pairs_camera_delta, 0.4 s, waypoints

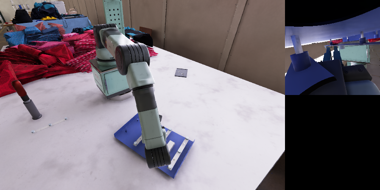R 42 139 668, -3 -24 97, -100 5 -2, 11. Camera 553, -3 -82 -58

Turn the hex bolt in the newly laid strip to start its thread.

position x=+0 y=-7 z=-5
